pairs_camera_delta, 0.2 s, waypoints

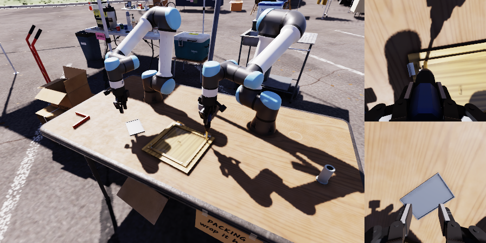R -359 -82 1161, 2 80 60, 20 -59 78, 41. L 136 -16 1012, 3 80 60, -68 46 -57, 33. Camera 773, -3 -80 -60

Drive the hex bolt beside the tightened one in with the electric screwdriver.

R: position x=+0 y=+0 z=+0 | L: position x=+0 y=+2 z=+2 rotation rx=-0.4 ry=+0.1 rz=+0.0 grip=-33
